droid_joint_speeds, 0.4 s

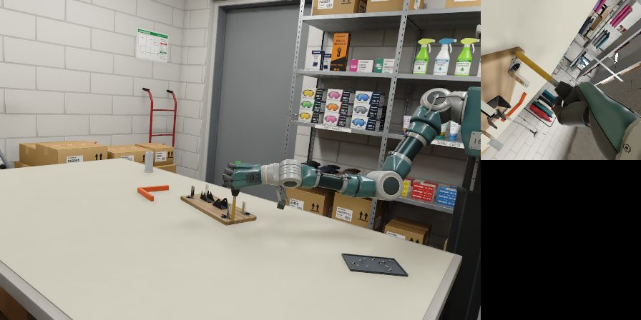R joints 33 13 42 65 -63 -26 -42, 551 -678 144, -18 -98 -9, 98 -17 -13, 0, tips 35 64 103, 20 38 67, 6 36 67, -9 33 63, -22 32 60. Torso joints 699. Base. Camera 1483 64 420, -79 -58 -18, -60 79 9

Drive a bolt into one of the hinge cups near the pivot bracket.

[0.00, -0.03, -0.02, 0.08, 0.06, -0.05, -0.08, 1.00, 0.000, 0.000, 0.000, 0.000, 0.000, 0.000, 0.000, 0.000, 0.000, 0.000, 0.000, 0.000, 0.000, 0.000, 0.000, 0.000, 0.000, 0.000, 0.000]
